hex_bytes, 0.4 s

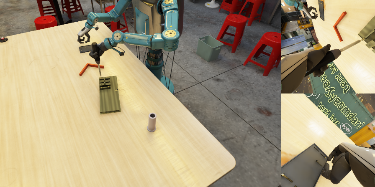R -464 800 1391, -3 100 -1, -91 -3 -41, 3, tips 18 33 106, 18 60 108, 6 43 74. L -293 629 901, -59 48 -65, 67 -15 -72, 0, tips 67 -96 78, 21 -32 74, 4 -29 65. Base. Camera 833, 0 71 71, 100 -1 0

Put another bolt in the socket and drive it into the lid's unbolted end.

800800800800800800F7B80080080080080080080080080081E7F6818800800800FFF800800800800800800800800800800800800
